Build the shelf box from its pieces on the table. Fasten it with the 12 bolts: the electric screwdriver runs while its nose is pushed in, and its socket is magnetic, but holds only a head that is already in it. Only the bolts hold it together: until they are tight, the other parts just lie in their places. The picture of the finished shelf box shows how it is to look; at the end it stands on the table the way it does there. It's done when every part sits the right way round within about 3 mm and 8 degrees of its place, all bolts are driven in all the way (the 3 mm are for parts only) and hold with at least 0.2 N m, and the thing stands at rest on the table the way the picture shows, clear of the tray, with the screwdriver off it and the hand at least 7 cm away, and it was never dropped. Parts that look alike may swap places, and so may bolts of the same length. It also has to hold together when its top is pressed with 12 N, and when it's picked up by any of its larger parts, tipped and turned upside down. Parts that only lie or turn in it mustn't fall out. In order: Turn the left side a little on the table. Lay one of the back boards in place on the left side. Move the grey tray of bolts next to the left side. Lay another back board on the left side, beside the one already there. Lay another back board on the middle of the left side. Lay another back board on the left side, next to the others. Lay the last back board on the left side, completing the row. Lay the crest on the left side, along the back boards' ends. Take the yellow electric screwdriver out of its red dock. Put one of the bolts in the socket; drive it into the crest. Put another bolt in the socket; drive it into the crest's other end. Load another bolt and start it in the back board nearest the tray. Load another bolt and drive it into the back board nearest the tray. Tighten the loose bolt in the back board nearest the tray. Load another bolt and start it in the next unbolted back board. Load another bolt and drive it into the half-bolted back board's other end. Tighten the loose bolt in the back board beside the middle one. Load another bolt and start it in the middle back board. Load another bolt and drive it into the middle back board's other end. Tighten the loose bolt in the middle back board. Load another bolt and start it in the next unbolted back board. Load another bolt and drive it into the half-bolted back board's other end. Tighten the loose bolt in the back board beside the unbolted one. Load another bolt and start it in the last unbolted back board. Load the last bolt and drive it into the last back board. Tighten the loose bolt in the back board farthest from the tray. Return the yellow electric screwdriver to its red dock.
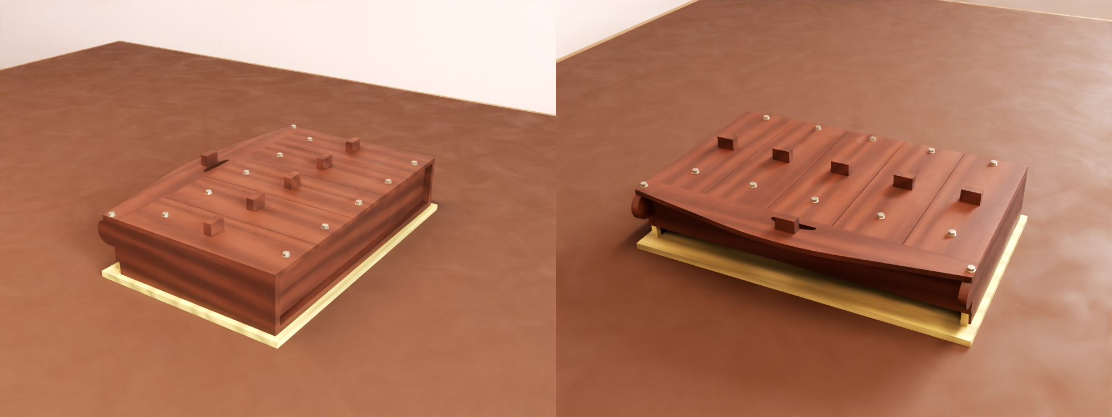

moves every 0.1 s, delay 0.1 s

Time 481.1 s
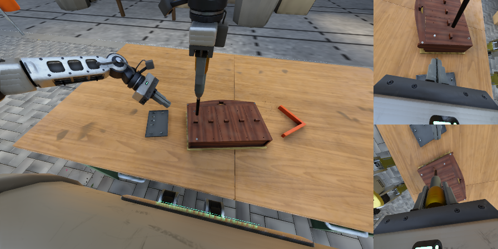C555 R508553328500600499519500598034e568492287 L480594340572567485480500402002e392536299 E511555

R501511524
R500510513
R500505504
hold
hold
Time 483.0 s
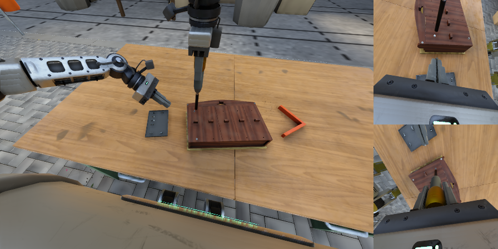C555 R508558337500600500520500598034e562498291 L480594340572567485480499402002e392536299 E511555

R498505501
R498504501
R499503501
R500502501
R500501501
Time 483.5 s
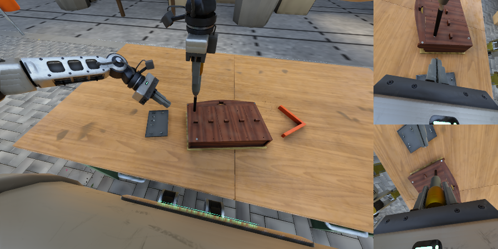C555 R506562338501600500520500598034e561500292 L480594340572567485480499402002e392536299 E511555

R499500500
hold
hold
R500500499
R501500499
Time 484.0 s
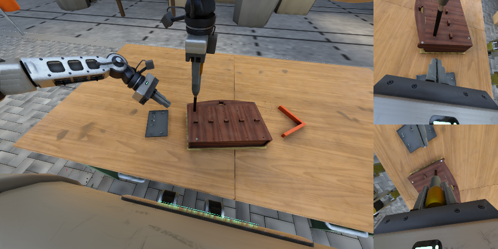C555 R506562338501600500520500598034e561500292 L480594340572567485480500402002e392536299 E511555

R502500500
hold
R501501501
R500501501
R499502500
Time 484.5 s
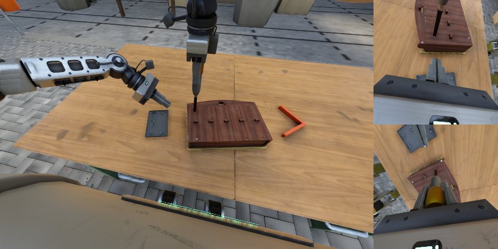C555 R507562338500600500520500598034e562500292 L480594340572567485480500402002e392536299 E511555

R499503500
R500504500
R500505500
R500505500
R500505500
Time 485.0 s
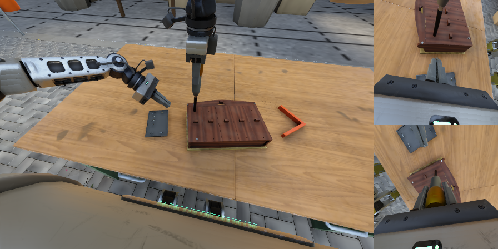C555 R507563338501600500520500598034e561501293 L480594340572567485480500402002e392536299 E511555

R500505501
R500506501
hold
hold
hold
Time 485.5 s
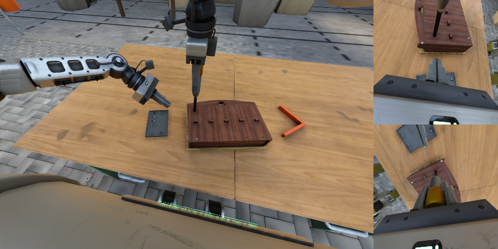C555 R507563338501600500520500598034e561501293 L480594340572567485480500402002e392536299 E511555

hold
R500504500
hold
hold
hold
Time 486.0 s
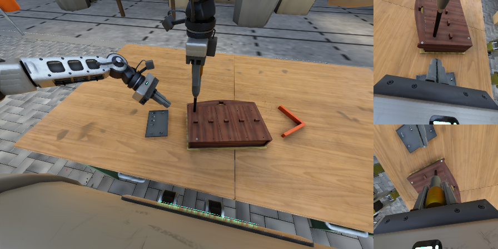C555 R506564338501600500520500598034e561501293 L480594340572567485480500402002e392536299 E511555

hold
hold
hold
hold
hold
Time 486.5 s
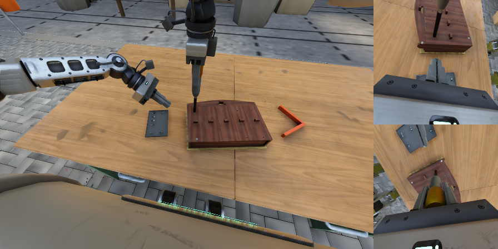C555 R506564338501600500520500598034e561501293 L480594340572567485480500402002e392536299 E511555

hold
hold
hold
R500505500
hold
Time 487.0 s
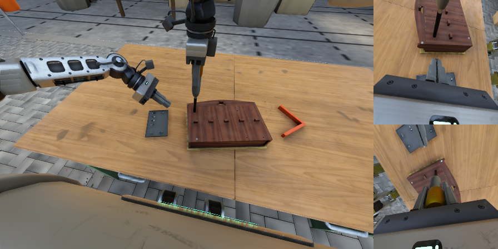C555 R506564338501600500520500598034e561501293 L480594340572567485480500402002e392536299 E511555

R500505500
R500506501
hold
hold
R500506500
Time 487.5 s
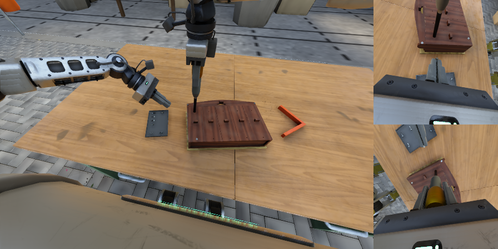C555 R507564338501600500520500598034e561501293 L480594340572567485480500402002e392536299 E511555

hold
hold
hold
R500507500
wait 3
Re504513504
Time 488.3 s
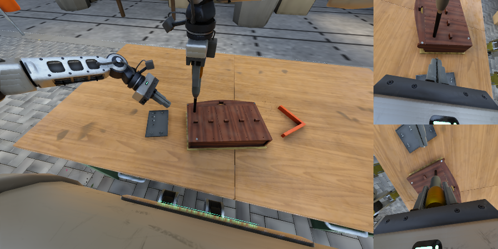C555 R507564338501600500520500598034e561501293 L480594340572567485480500402002e392536299 E511555

hold
hold
R500506501
hold
hold
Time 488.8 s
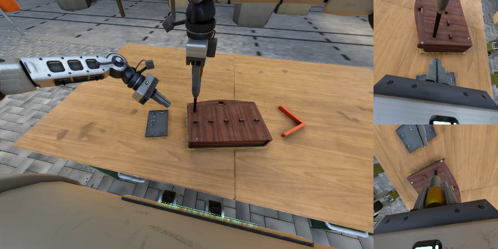C555 R507564338501600500520500598034e562504294 L480593340572567485480500402002e392536299 E511555

R500503500500498500500
R500499500500495500500
R500494500500495500500
R500491500
R500491500
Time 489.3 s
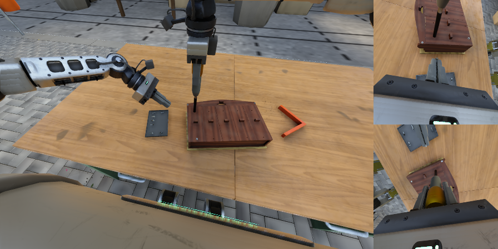C555 R507563338501600500515500599034e562503293 L480594340572567485480499402002e392536299 E511555

hold
hold
hold
hold
hold
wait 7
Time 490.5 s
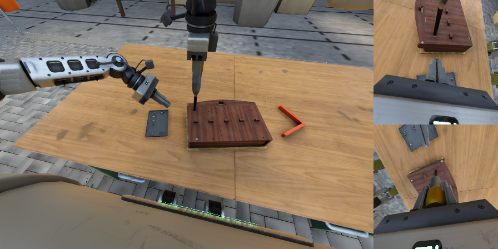C555 R507561338501600500515500599034e562503293 L480594340572567485480499402002e392536299 E511555

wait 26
R499497500500500501500
R498491500501501504500
R497485500502501508500
R497481499503501514500
R499481497503502519500
R503485493504502522500
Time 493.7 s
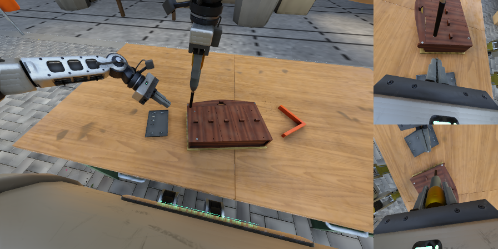C555 R505556338488599503516499599034e568502292 L480594340572567485480500402002e392536299 E511555

R506491490504502523500
R506501491503501522500
R504508494502501519500
R502510497502501513500
R501506498501501508500
